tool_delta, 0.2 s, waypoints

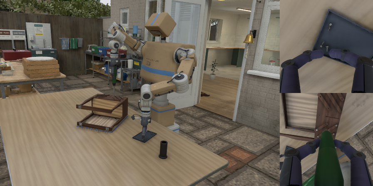R -181 331 1560, 0 100 2, 17 -1 99, 22, tips 0 -19 145, 0 20 146. L 50 633 1200, -1 100 0, 15 0 99, 10, tips 0 13 130, 0 -13 130. Base. Camera 654, 1 28 96, 100 -4 0

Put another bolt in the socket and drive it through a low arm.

R504500499500500500485t500527486i500459476 L500500500500500500499t500500500i500501500 B500500500
